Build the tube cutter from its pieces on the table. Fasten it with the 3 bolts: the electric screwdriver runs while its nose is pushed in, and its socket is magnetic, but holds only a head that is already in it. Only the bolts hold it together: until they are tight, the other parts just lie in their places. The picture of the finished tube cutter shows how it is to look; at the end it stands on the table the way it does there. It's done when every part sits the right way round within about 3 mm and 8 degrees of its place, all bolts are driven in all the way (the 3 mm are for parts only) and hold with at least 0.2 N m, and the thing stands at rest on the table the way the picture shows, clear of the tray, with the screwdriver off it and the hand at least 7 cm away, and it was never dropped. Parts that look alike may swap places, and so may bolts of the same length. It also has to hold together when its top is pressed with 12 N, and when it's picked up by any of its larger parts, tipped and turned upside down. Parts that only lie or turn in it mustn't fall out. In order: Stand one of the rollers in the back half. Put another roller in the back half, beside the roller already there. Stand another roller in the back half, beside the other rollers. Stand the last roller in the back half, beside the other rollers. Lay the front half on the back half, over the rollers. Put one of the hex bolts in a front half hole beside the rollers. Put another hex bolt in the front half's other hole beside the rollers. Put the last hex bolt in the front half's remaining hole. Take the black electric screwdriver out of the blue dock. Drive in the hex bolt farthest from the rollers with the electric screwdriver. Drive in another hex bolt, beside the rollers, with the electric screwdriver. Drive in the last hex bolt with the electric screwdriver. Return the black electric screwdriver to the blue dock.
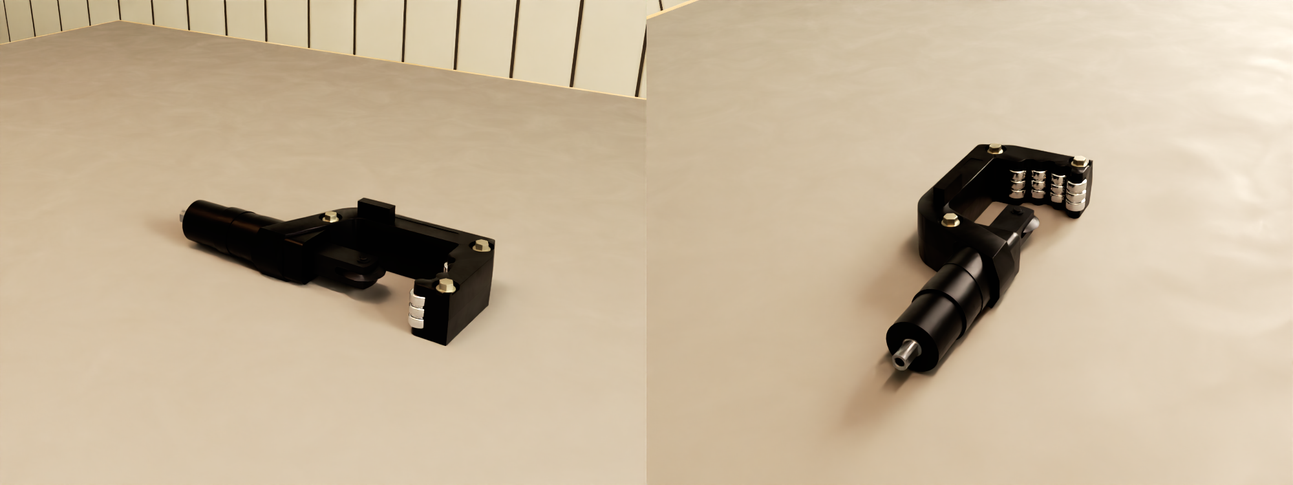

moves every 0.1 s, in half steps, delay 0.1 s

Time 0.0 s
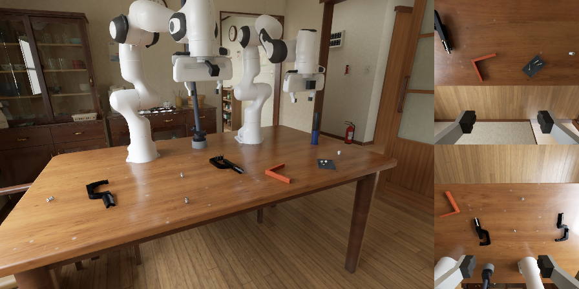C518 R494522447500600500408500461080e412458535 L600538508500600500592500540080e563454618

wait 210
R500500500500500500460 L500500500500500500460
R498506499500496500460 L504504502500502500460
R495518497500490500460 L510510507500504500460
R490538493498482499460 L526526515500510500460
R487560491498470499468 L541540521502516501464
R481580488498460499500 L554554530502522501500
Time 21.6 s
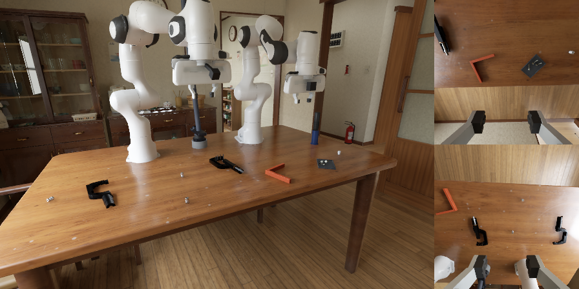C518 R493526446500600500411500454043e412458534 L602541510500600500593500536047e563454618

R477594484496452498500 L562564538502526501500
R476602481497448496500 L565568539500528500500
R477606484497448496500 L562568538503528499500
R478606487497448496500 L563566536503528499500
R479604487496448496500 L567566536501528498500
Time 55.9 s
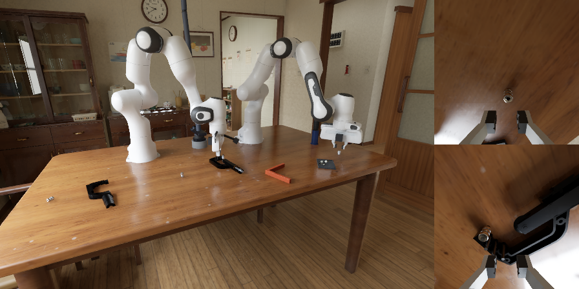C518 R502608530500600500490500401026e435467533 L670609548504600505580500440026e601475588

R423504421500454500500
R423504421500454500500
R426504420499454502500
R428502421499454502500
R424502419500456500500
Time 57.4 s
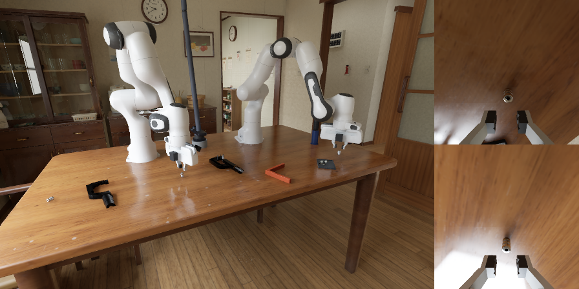C518 R462609489499600500569500428026e412463518 L670609548504600505580500440026e601475588

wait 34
R499504497
R497510496
R496516496
R493520492
R492522494
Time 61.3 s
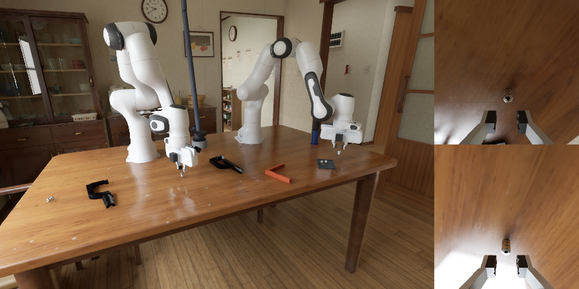C518 R462611488499600500569500428026e413464516 L670609548504600505580500440026e601475588

R494520495
R496514498
hold
R500502500
R500502500500500500474
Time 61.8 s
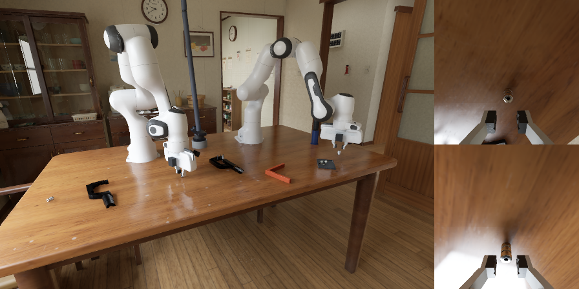C518 R460615487499600500569500428026e415467512 L670609548504600505580500440026e601475588

hold
hold
hold
hold
hold
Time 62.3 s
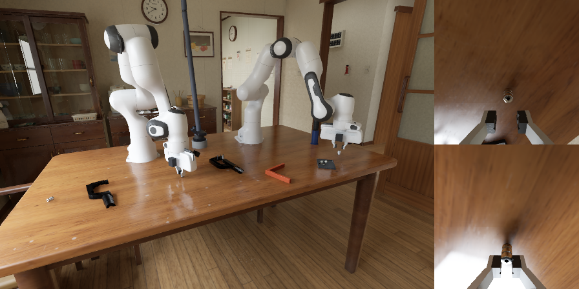C518 R460615487499600500569500428013e415467512 L670609548504600505580500440026e601475588

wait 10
R500496500
R500490500
R504480504500502500500
R511474514
R525472530500504500500
R538474548500506500500
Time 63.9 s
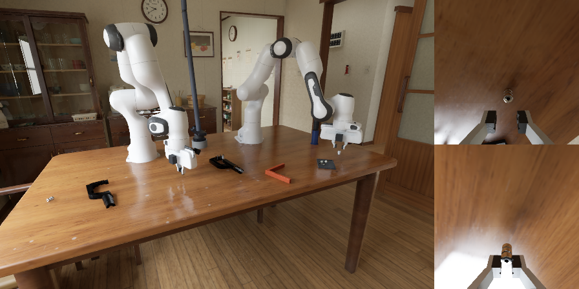C518 R461612488499600500568500427013e413465516 L670609548504600505580500440026e601475588

R553478565500508500500
R563484574500510500500
R570490580500510500500
R568492579500510500500
R565490580501510498500
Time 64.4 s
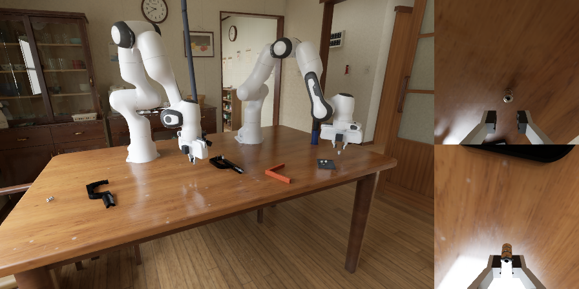C518 R475607505499600500562500421013e418462525 L670609548504600505580500440026e601475588

R568486579501510498500
R570486580500510500500
R567490581502510501500
R563492574501510498500
R561494566501508498500
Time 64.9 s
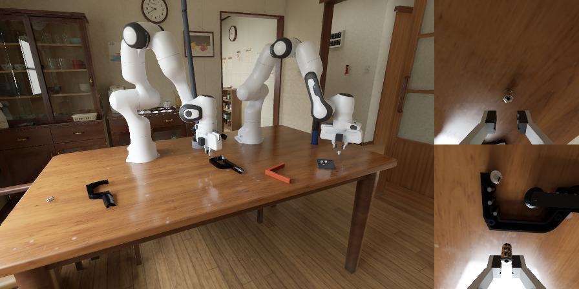C518 R493604526499600500553500415013e425462531 L670609548504600505580500440026e601475588

R549500554500506500500
R535506538500504500500
R519510521501502498500
R509508509
R503506504
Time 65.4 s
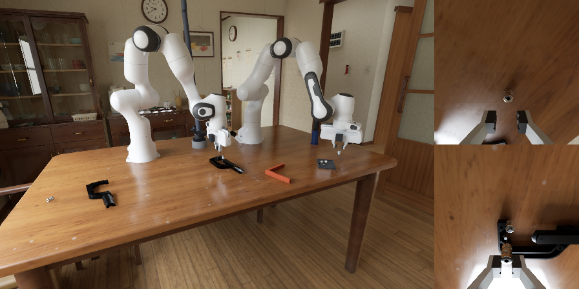C518 R504604538499600500549500413013e432465532 L670609548504600505580500440026e601475588

R500502500500500500500
hold
R500500500
hold
hold
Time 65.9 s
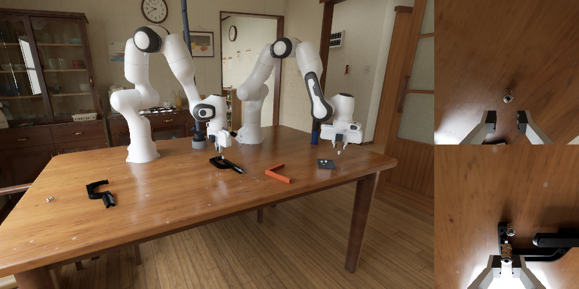C518 R504605538499600500548500413013e433466531 L670609548504600505580500440026e601475588

hold
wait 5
R500500500500500500508
R500504500503500499500
R502508501506500501500
R502510501
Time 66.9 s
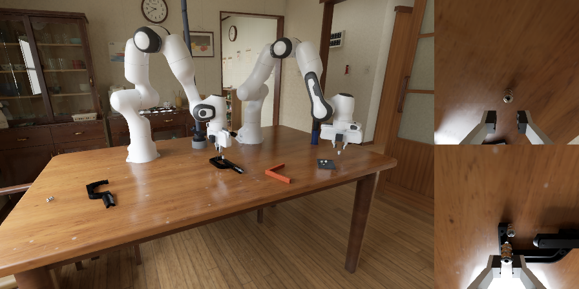C518 R504606538500600501549501413013e433466531 L670609548504600505580500440026e601475588

R500508500
R500506500
hold
R500504500
hold
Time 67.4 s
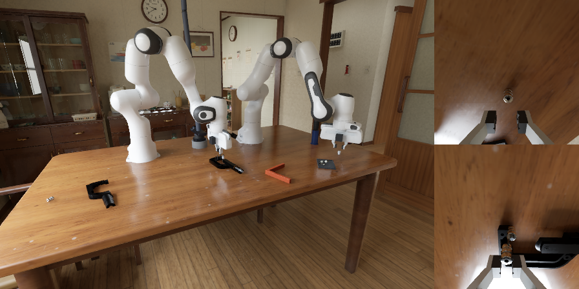C518 R505607539499600503548503413013e434468529 L670609548504600505580500440026e601475588

R499502502
R499502502
hold
R500502500
R501502498
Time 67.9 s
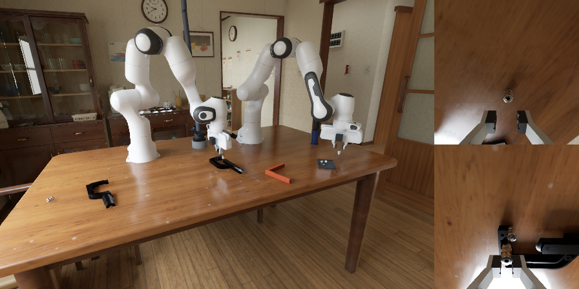C518 R505608539499600503548503413013e435468529 L670609548504600505580500440026e601475588

R501502498
R500502500
R499502502
R499502502
R500502500
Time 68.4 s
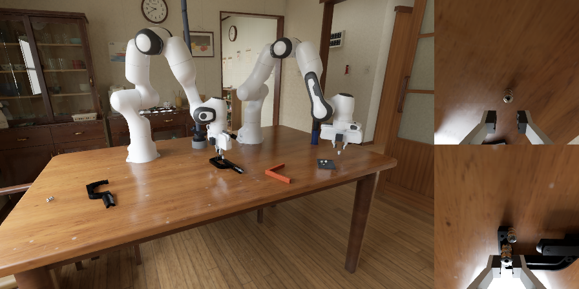C518 R505608539499600503548503413013e435468529 L670609548504600505580500440026e601475588

hold
R501502498
R500502500
R500502500
R500502500
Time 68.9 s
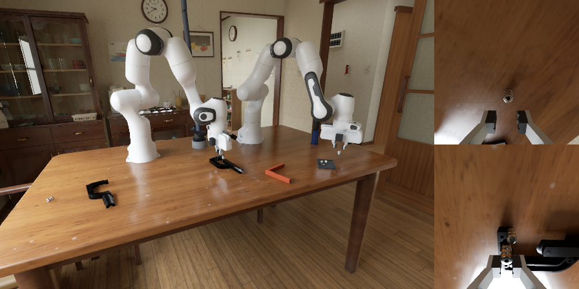C518 R505609539499600503549503413013e436469528 L670609548504600505580500440026e601475588

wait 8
R500500500500500500509
R500502500
R500504500
R500508500
R500512500
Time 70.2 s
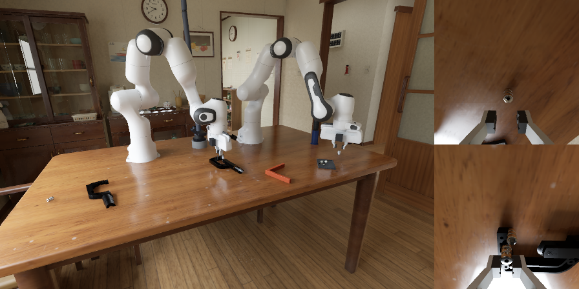C518 R505610539499600503548503413013e436469528 L670609548504600505580500440026e601475588

R498516499
R500516500
R500514500
R500508500
R500504500
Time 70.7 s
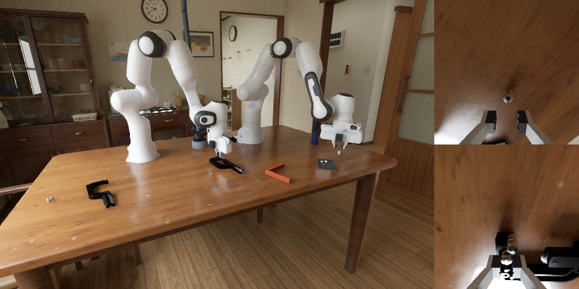C518 R504613539499600503549503413014e439471527 L670609548504600505580500440026e601475588

R500502500
hold
hold
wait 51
L500502500504500497500
L499502502510500494500
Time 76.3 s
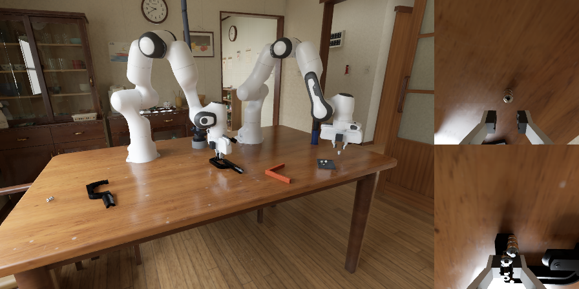C518 R504614539499600503549503413014e440472527 L670609548504600505580500440026e601475588

L499506502521500486500
L503506504529500479500
L504510502539500472500
L505508503547500465500
L504508502550502463500
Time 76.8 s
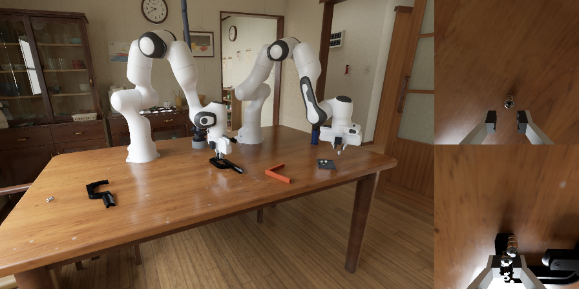C518 R504614539499600503549503413014e440472527 L671611549518595525581501441026e595477578

L505506503550502463500
L507508504545500464500
L504512500539500471500e446566435
L504514502529502479500
L500516500518502487500
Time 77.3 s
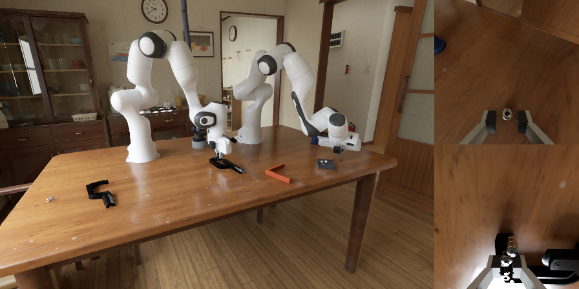C518 R504614539499600503549503413014e440472527 L672613550542569558581500441026e580491558

L502512501
L499510497504500497474
L500506500
L500504500500500500500
hold
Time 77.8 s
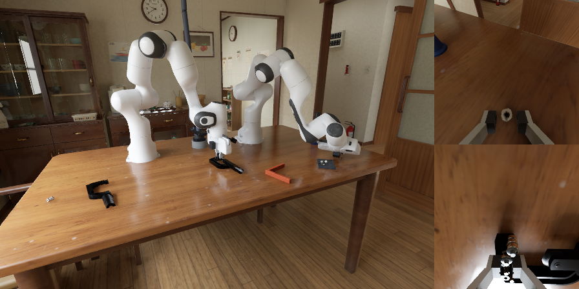C518 R504614539499600503549503413014e440472527 L672616550547561564580500441019e577498554

hold
hold
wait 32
R500500500500502500515 L500498500
R500500500500502500505 L500492500499500502500
R500498500500500500500 L500488500494500504500
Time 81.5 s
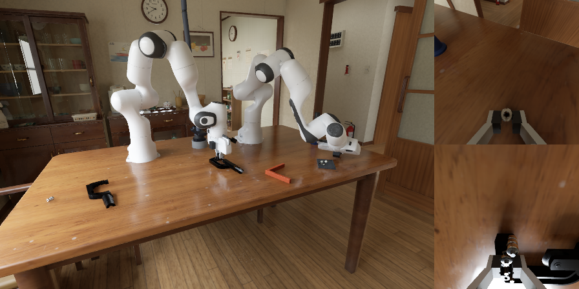C518 R504614539499600503548503412014e440472527 L672616550547561563580500440013e577497554

R500492500 L500486500487500509500
R498484495 L499488502478500516500
R492476485500504500500 L499492502468500524500
R483474471500510500500 L500496504460500531500
R471478452500518500500 L501500503455500536500
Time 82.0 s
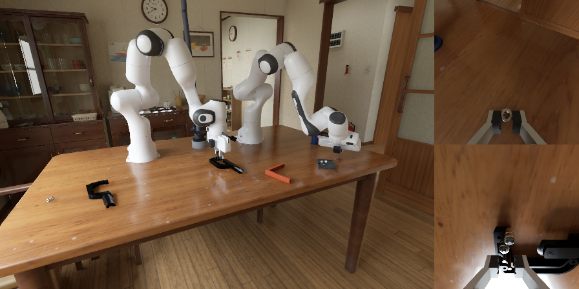C518 R503610537499600503546503411019e437469527 L672613550538578551580500440013e582489561

R461486436500524500500 L502500501453498537500
R453494420500528500500 L503500499451498536500
R450498412500530500500 L502498501451498536500
R445498405500532500500 L503498499452500534500
R443498404500532500500 L502498501452500534500
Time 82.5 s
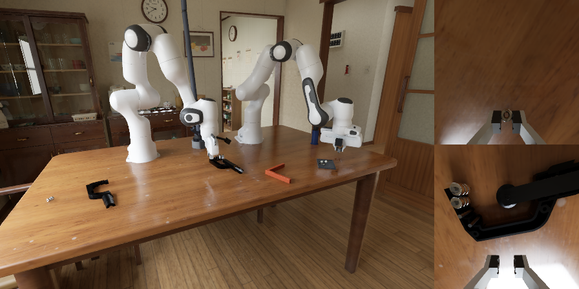C518 R492607518500600503524502403019e428465526 L672613550509599514580501440013e600478581

R443498404500532500500 L502498501451498536500
R439498411499532502507 L502498501451498536500
R434500418499530502500 L501498498451500536500
R429500419499532502500 L501498498453500535500
R423500426500532500500 L500500500460498531500
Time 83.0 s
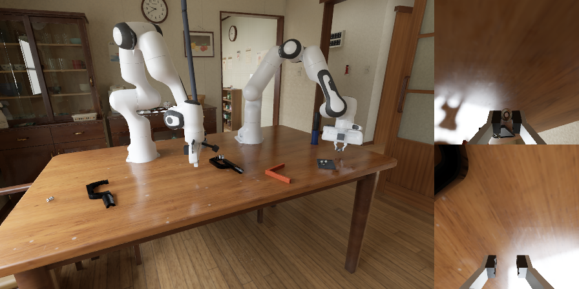C518 R476607494500600502496503400026e419463522 L672613550480594473580500440013e615478603

R421500431498532499500 L500504500468498524500
R419502435499532502500 L500510500479500516500e524522523
R418500432499532502500 L500514500487500507500
R416498431499530502500 L499516497
R413498432499530502500 L500514500499500502500
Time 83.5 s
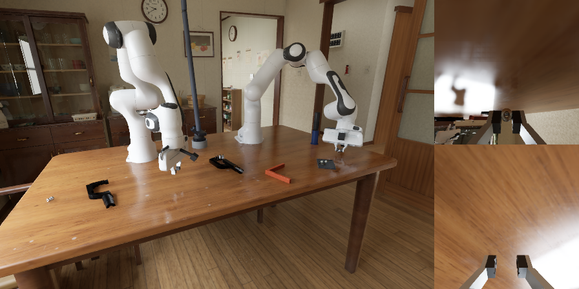C518 R455607476501600502467502406026e412463519 L672615550467582454580500440013e623484613

R412500435499532502500 L500512500
R412500440500532500500
R408500447498532499500
R407500453497532501500 L500500500500500500515
R405500457499532502500 L500500500500500500513
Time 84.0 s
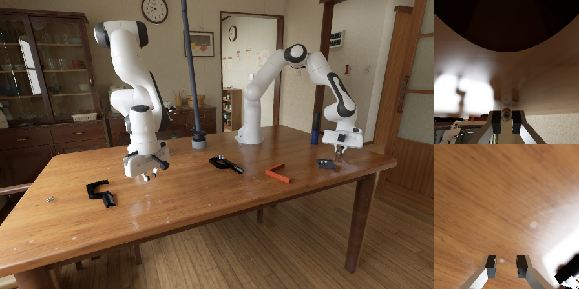C518 R431607460502600501442502419026e404463516 L672617550466582455580500440013e625486613

R405498457499532502500 L500502500501500498500
R403500458499532502500 L498500499507500495500
R400502459499532502500 L498500499514500489500
R396502461500532500500 L499500497525500481500
R396498466499530502500 L501502503535500475500
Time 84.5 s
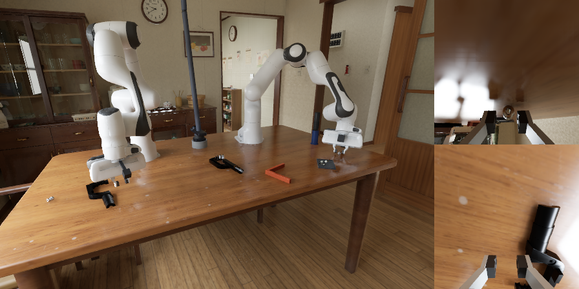C518 R406607449501600501420501439026e396464513 L672617550470587460580500440026e623484611

R397498477501532503500 L498500499542500470500
R398502485501532503500 L500500500547500465500
R397504491500532500500 L499500497547502463500
R396506493499530502500 L500498500550502463500
R395506494499532502500 L500498500550500463500
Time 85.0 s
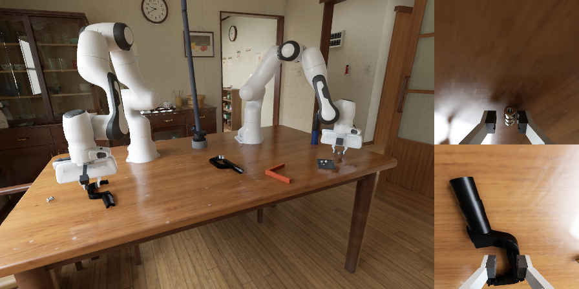C518 R379607444501600500406501465026e388466511 L672618550497600497580501440026e612480593

R394506496500532500500 L499498497548500462500
R393504495500532500500 L500500500550502463500
R397506495499530502500 L501498498550502463500
R407506498501526503500 L503498499551502461500e404558402
R423502497501522503500 L503496499548500462500
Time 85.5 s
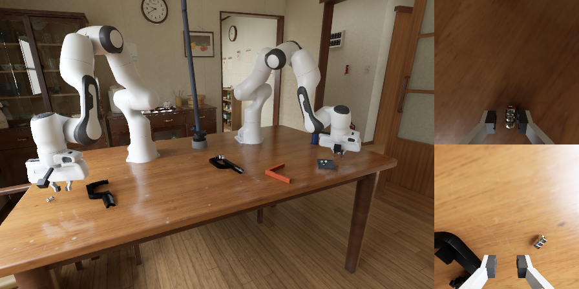C518 R351609443501600500400501492026e380469508 L672617550528588538580501441026e592485568

R446500495500516500500 L500498496544500466500
R469500495500508500500 L501496498536500473500
R487500500 L499498497528502480500
R498500499499500502500 L500498500517502488474
hold
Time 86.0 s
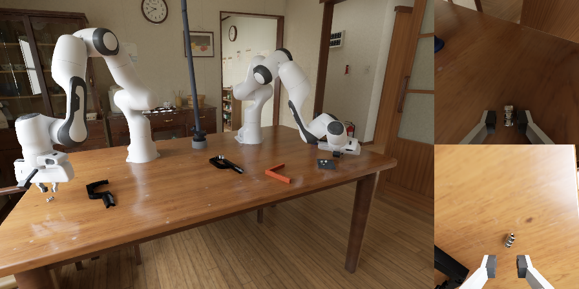C518 R341609443501600501400501502026e375471507 L672617550546564562580500440026e575499552

L502500501504500497500
hold
R500500500
hold
hold
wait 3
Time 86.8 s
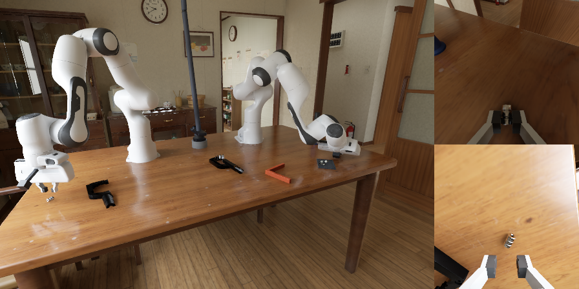C518 R341609443500600500400500502026e376471507 L672617550547561564580500440013e573501551

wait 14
L500496500
L500490500
L492482498497502501500
L479476496494504504500
L458476490489510508500
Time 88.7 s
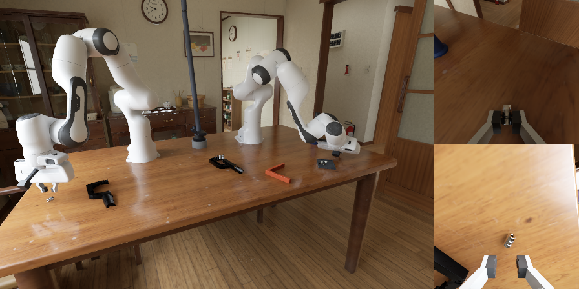C518 R341609443500600500400500502026e376471507 L671614550547562562580500439013e572499552

L437480486484514514500
L413490481478518521500
L397500477477522524500e478434549
L389508476476524526500
L389510476475524528500
